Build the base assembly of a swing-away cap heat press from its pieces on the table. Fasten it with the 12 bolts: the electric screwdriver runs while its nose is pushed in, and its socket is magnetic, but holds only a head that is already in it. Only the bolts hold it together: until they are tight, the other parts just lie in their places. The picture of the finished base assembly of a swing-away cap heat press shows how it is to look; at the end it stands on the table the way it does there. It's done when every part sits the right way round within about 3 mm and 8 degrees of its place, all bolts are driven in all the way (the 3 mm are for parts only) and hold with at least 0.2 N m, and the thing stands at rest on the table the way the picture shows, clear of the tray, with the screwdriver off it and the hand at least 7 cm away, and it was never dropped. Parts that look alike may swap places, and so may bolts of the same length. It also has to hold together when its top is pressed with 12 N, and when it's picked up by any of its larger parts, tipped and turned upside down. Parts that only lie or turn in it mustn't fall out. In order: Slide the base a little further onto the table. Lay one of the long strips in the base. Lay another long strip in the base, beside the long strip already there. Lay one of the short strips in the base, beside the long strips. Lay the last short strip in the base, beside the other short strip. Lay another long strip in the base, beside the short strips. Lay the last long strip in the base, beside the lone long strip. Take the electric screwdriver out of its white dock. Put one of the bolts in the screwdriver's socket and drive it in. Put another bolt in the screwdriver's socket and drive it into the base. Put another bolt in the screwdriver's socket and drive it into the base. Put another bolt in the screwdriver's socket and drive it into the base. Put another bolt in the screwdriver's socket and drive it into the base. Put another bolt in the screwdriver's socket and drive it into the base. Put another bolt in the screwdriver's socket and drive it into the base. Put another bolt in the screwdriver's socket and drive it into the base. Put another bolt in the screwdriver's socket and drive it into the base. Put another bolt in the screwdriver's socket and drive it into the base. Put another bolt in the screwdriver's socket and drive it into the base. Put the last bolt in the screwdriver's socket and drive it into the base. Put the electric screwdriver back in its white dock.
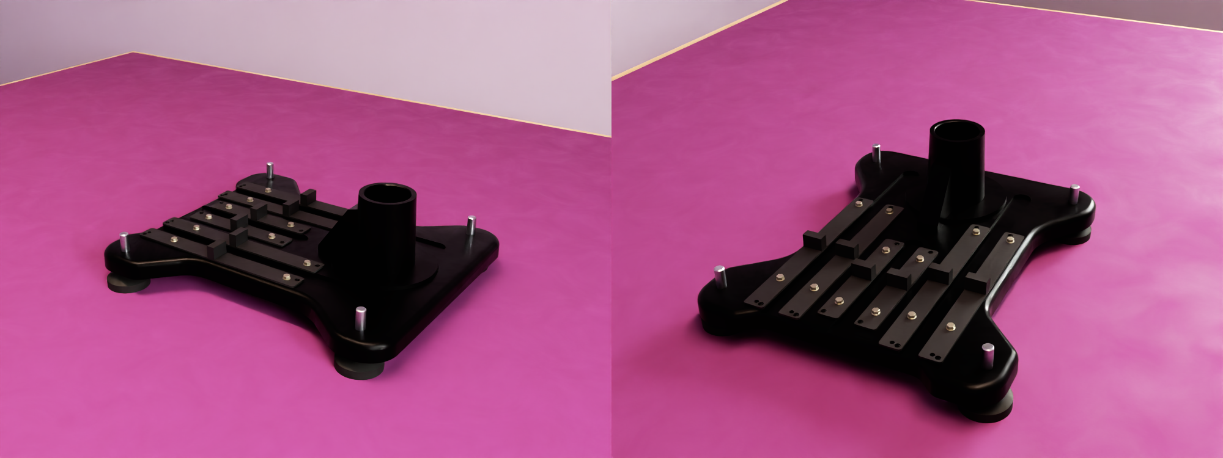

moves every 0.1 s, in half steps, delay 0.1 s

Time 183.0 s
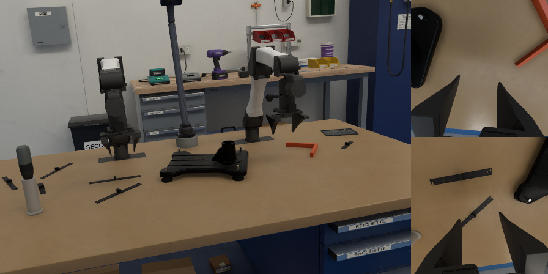C514 R421592565501600499598499522075 L565592599499600499597501524075

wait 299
L497500500500504500500
L489498497500516503500
L477496491499532507500
L459492484496550510500
L445490478494566511500
L429488474491578511500
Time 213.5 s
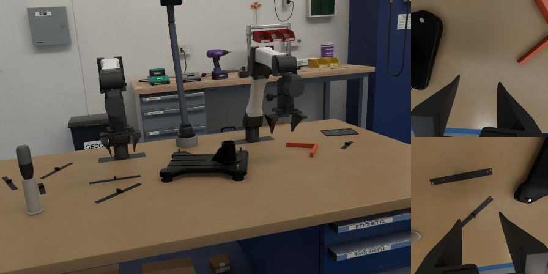C514 R421592565501600499598499522075 L562591597497600498599503511075

L421484471490584513500
L414480472489586511500
L411480472486586511500
L408486472484586510500
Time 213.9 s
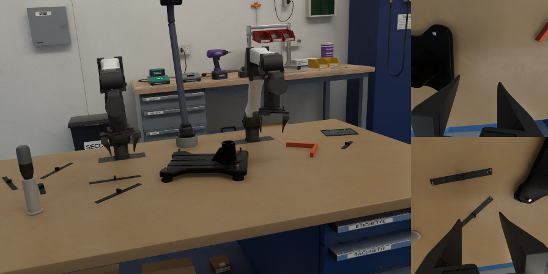C514 R421592565501600499598499522075 L550588593492599494596506473075

L404496471482586510500
L403504470482584510500
L398512468479584510500
L396516474480582511500
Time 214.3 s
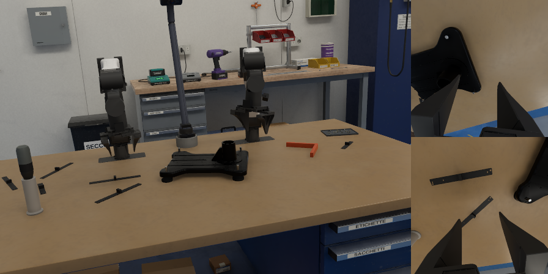C514 R421592565501600499598499522075 L536587590485599492578507438075

L397520481482578510500
L403518487484572510500
L414516492486562508500
L428512495489550508500
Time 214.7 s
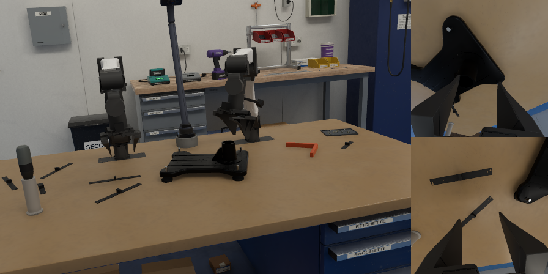C514 R421592565501600499598499522075 L519590588477597492547504412075

L443510500491536506500
L460506503
L476504504497512503500
hold
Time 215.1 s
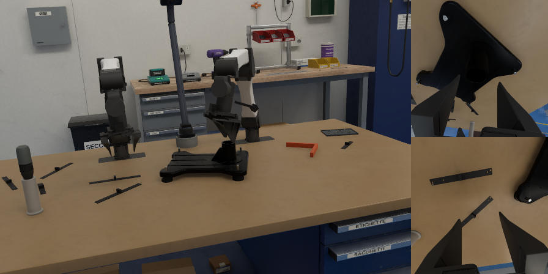C514 R421592565501600499598499522075 L513592589475597493535502406075

hold
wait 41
L497500494496502504500
L497502491494502506500
L496510490493502507500
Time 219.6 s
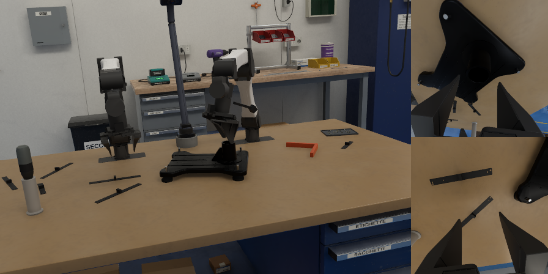C514 R421592565501600499598499522075 L512592590475597493534503406075

L494518489490502507500
L494526491
L494532491493502504500
L494534494
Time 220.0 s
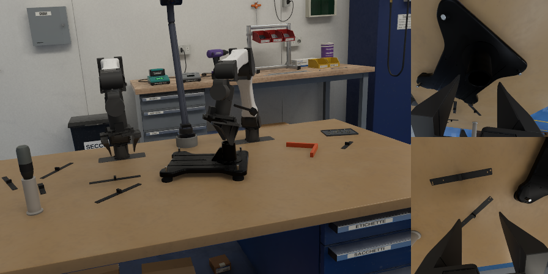C514 R421592565501600499598499522075 L513596590474596492534502406075

L494532497497502503500
L497524500
L497516500499502501500
L497508500
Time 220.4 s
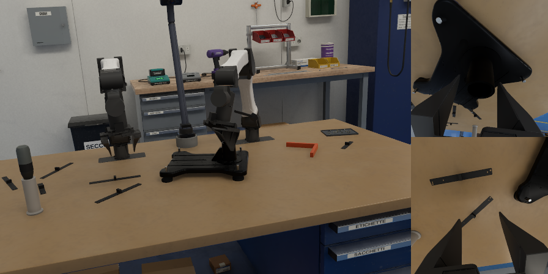C514 R421592565501600499598499522075 L513601591474596493534502406075

hold
hold
L497498497
hold
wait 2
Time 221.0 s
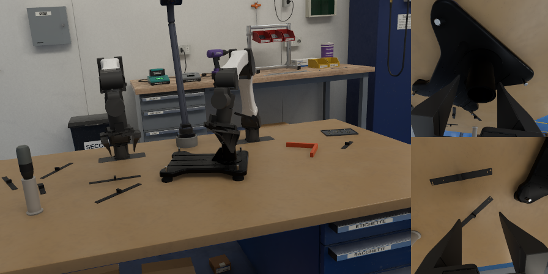C514 R421592565501600499598499522075 L513602591474596493534502406075

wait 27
L497498497497502503460
L497498497497502503460
L497498497499502501460
L496496501500502503460
L496496501500502503490
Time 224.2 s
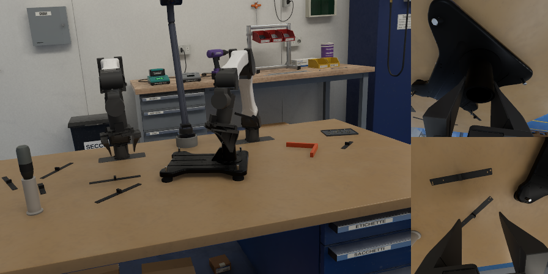C514 R421592565501600499598499522075 L513602591474596492533502406052

L496496501500502503490
L496496501500502503490
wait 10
L494496508503502503500
L488496542516506507500
L481494578527510510500
L475494606532510510500
L468496627537510512500
L465496641
L466498645
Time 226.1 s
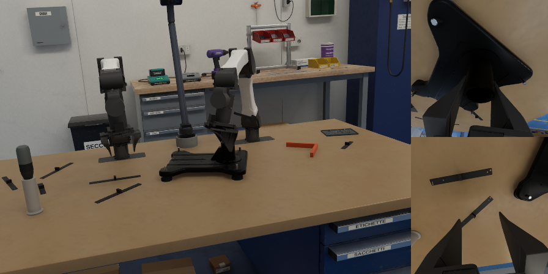C514 R421592565501600499598499522075 L511602596474596493531502405052

L468500647
L472500645537502509500
L475500643538502507500
L479498641
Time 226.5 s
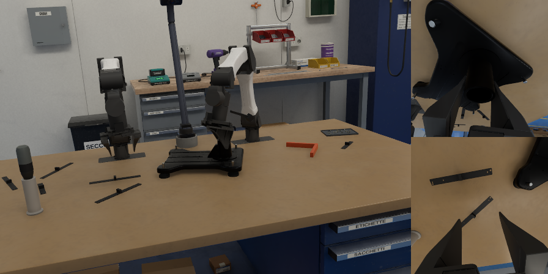C514 R421592565501600499598499522075 L509602605473596493530501405052

L482496633538504507500
L485496624
L488496607537506506500
L491498588531504506500
